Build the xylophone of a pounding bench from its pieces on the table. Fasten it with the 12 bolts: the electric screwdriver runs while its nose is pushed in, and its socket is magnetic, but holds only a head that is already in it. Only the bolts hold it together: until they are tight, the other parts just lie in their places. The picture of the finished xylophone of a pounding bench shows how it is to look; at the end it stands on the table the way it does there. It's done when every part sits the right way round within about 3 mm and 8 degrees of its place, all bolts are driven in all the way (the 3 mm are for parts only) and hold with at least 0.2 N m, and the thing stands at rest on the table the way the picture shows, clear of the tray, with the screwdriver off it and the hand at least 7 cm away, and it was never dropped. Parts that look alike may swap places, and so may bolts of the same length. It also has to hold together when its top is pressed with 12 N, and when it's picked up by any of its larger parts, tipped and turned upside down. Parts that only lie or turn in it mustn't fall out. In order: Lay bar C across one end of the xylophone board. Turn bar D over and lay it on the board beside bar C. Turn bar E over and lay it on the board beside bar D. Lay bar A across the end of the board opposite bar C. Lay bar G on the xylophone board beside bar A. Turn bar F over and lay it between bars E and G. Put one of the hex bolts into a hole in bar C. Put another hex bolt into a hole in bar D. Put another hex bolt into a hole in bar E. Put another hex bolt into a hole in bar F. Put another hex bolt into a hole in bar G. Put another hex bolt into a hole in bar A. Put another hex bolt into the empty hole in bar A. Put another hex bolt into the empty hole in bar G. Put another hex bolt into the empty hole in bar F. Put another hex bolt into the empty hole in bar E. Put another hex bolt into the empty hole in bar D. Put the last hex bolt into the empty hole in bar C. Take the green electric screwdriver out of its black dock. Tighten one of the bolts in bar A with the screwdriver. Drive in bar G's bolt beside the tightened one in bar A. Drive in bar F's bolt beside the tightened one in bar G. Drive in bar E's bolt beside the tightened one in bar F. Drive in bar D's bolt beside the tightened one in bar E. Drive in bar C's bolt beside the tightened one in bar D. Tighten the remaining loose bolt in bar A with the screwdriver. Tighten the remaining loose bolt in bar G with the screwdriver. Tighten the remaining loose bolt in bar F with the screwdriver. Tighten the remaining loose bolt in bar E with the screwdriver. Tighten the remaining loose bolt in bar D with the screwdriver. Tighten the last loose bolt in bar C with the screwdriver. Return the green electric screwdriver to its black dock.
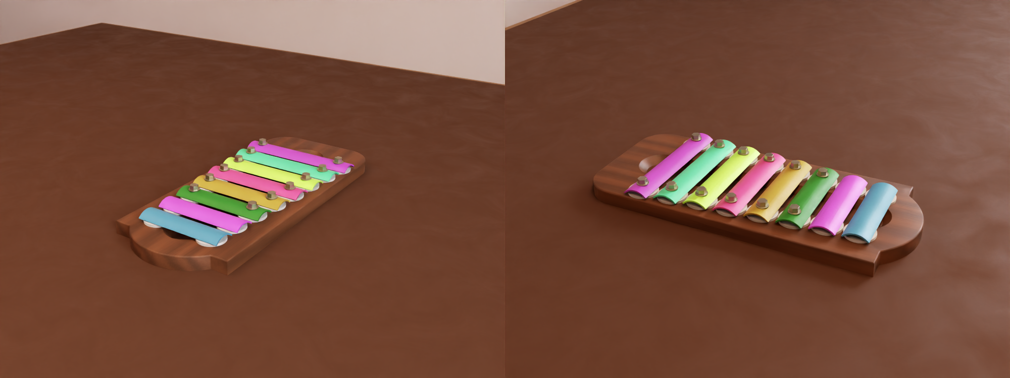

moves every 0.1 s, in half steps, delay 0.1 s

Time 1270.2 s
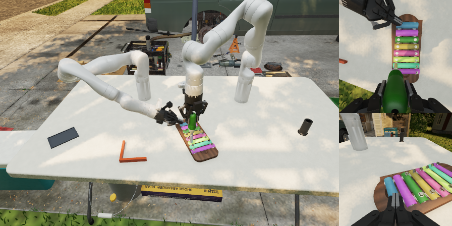C538 R513682467589546499499500400000e377602475 L524645427500600500594500533036e587541468

L508504485
L505504491
L501504497
L502502499
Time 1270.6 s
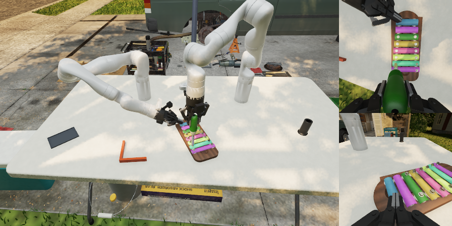C538 R513682467589546499499500400000e377602475 L526646424500600500594500533036e587542467

L500502500
L500502500
hold
L500502500
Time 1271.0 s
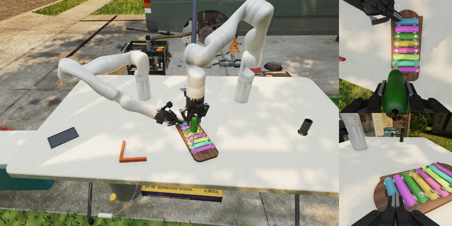C538 R513682467589546499499500400000e377602475 L526646424500600500594500533036e587542467

hold
L497502499
hold
L496500500
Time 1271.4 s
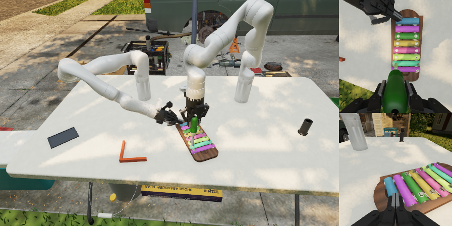C538 R513682467589546499499500400000e377602475 L526647424500600500594500533036e587543466

L498500501
L498502501
L500502500
hold
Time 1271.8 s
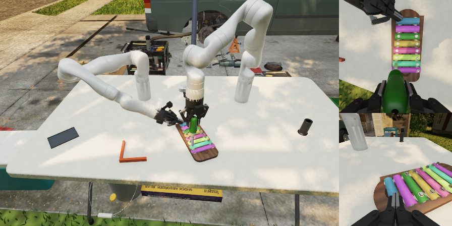C538 R513682467589546499499500400000e377602475 L525648424500600500594500533036e586543466

L500504500
hold
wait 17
L500508500
L500510500
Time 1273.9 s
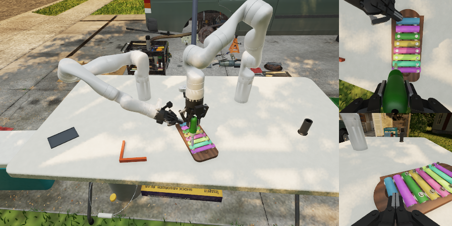C538 R513682467589546499499500400000e377602475 L525648424500600500594500533036e586543466

L500510500
L500510500
L500512500
L500512500
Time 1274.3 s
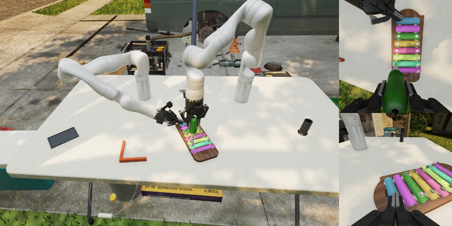C538 R513682467589546499499500400000e377602475 L525648424500600500594500533036e586543466

L500512500
hold
L500512500
L500512500
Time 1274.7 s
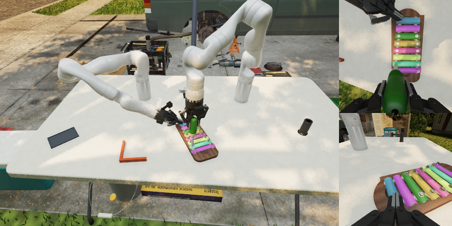C538 R513682467589546499499500400000e377602475 L525649424501600500594499533036e586543466

L500512500
L500512500
L500512500
hold
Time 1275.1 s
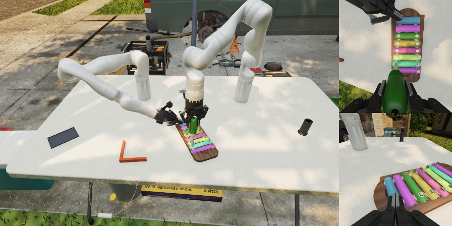C538 R513682467589546499499500400000e377602475 L525649424501600500594499533036e586543466

L500512500
hold
hold
hold
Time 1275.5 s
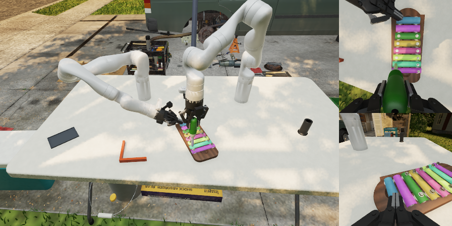C538 R513682467589546499499500400000e377602475 L525649424501600500594499533036e586544466

hold
hold
hold
hold
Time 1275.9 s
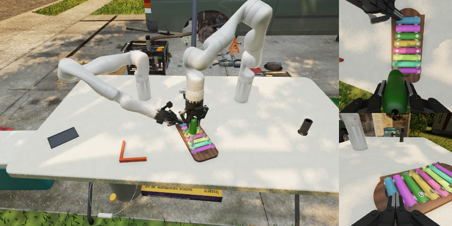C538 R513682467589546499499500400000e377602475 L525649424501600500594499533036e586544466

hold
hold
hold
hold
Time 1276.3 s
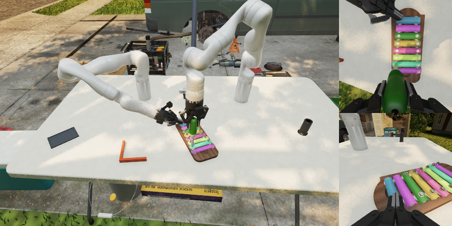C538 R513682467589546499499500400000e377602475 L525649424500600500594500533036e586544466

hold
hold
hold
hold
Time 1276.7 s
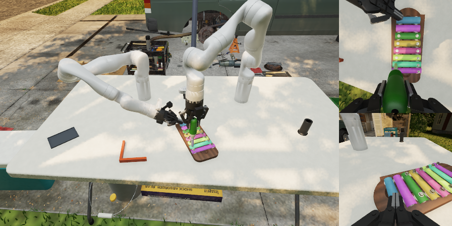C538 R513682467589546499499500400000e377602475 L525650424500600500594500533036e586544466

hold
hold
hold
hold
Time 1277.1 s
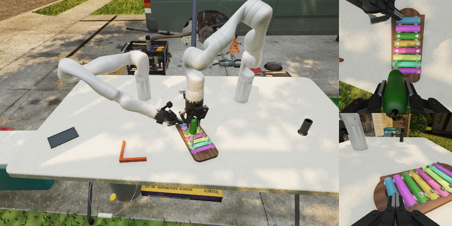C538 R513682467589546499499500400000e377602475 L525649424500600500594499533036e586544466

hold
hold
hold
hold
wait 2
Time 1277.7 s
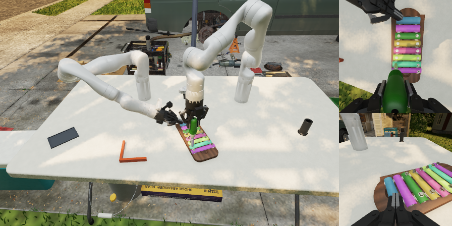C538 R513682467589546499499500400000e377602475 L525650424501600500594499533036e586544466

hold
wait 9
L500508500
L500498500
L500490500
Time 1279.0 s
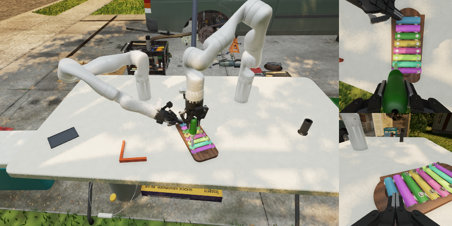C538 R513682467589546499499500400000e377602475 L525649424501600500594499533036e586544466

L500482500
L499476498
L500476491
L503482483
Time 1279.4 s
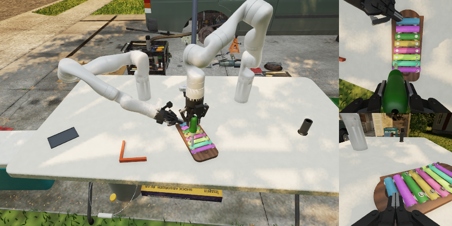C538 R513682467589546499499500400000e377602475 L525647424500600500594500533036e586543466

L506492479
L504494480
L501496488
hold
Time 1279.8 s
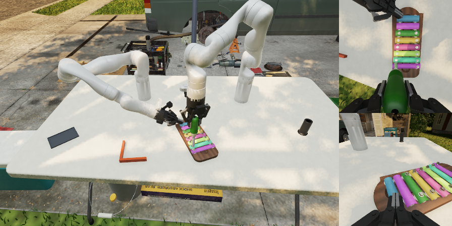C538 R513682467589546499499500400000e377602475 L526645420500600500594500533036e586544465

hold
hold
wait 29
L501498497
L503500492
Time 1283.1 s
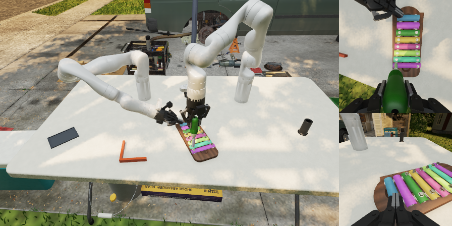C538 R513682467589546499499500400000e377602475 L526644419500600500594500533036e586544465

L505500484
L505504484
L503504487
L500504496
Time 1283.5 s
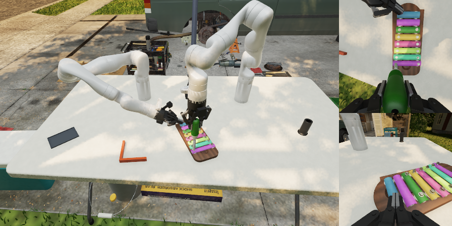C538 R513682467589546499499500400000e377602475 L527645417500600500594500533036e586545464

L501502497
L500502500
L500502500
L500502500
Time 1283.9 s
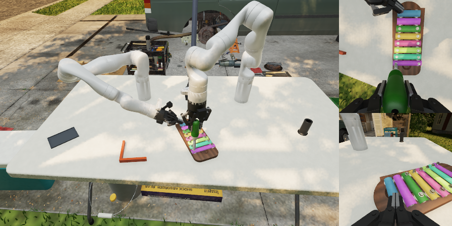C538 R513682467589546499499500400000e377602475 L527646416500600500594500533036e586546463

hold
L499502503
L498502501
hold
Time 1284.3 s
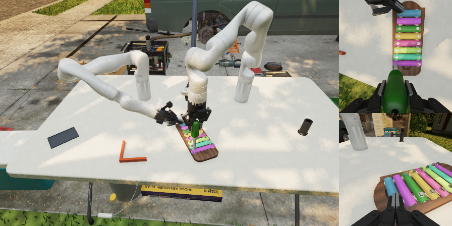C538 R513682467589546499499500400000e377602475 L527647417500600500594500533036e586546463

L500500500
L501500502
L501502502
hold
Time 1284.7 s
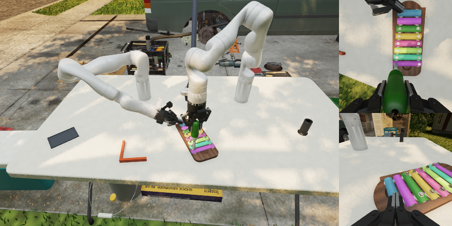C538 R513682467589546499499500400000e377602475 L527647417500600500594500533036e586546463

L500504500
hold
L500506500
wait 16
L500506500
L500510500
hold
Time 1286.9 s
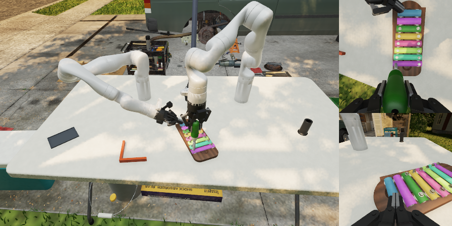C538 R513682467589546499499500400000e377602475 L526647417500600500594500533036e586546463

L501512502
L501512502
L501512502
L500512500
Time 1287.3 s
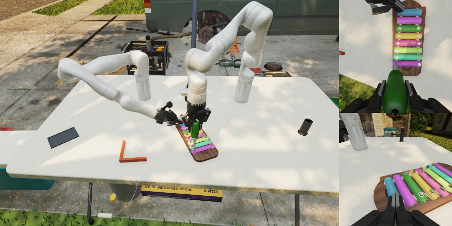C538 R513682467589546499499500400000e377602475 L526648416500600500594500533036e586546463

L501514502
L500512500
L500514500
hold
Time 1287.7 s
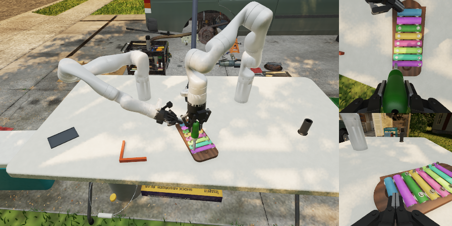C538 R513682467589546499499500400000e377602475 L527648416500600500594500533036e586546463

L501514502
hold
L500514500
hold
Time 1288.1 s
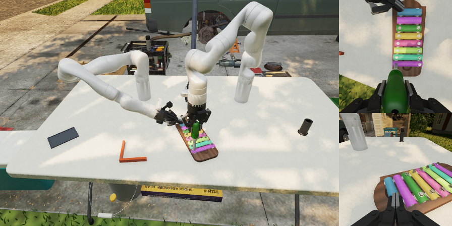C538 R513682467589546499499500400000e377602475 L527649416500600500594500533036e586546463

hold
hold
hold
hold
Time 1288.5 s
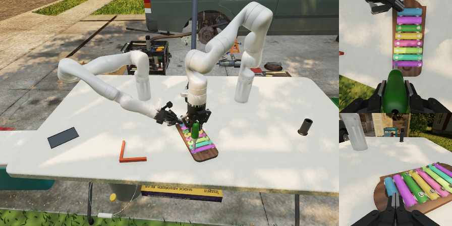C538 R513682467589546499499500400000e377602475 L527649416500600500594500533036e586546463

hold
hold
hold
L500512500
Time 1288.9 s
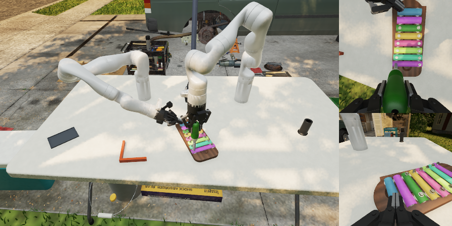C538 R513682467589546499499500400000e377602475 L527649416500600500594500533036e586546463

hold
hold
hold
hold
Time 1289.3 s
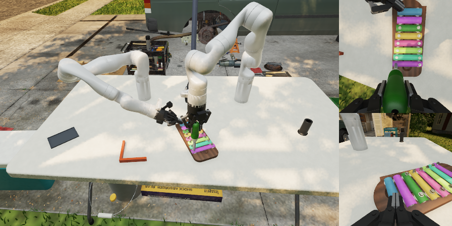C538 R513682467589546499499500400000e377602475 L527649416500600500594500533036e586546462

hold
hold
hold
hold
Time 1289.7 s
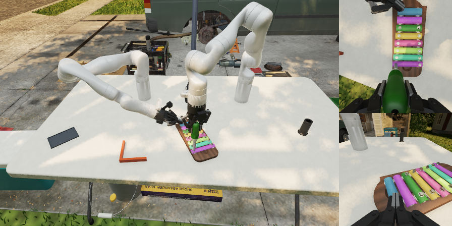C538 R513682467589546499499500400000e377602475 L527650416500600500594500533036e586546463

hold
hold
hold
hold
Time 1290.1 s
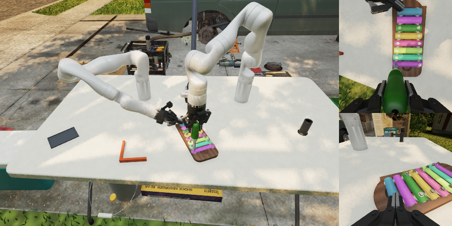C538 R513682467589546499499500400000e377602475 L527650416500600500594500533036e586547462

hold
hold
hold
hold
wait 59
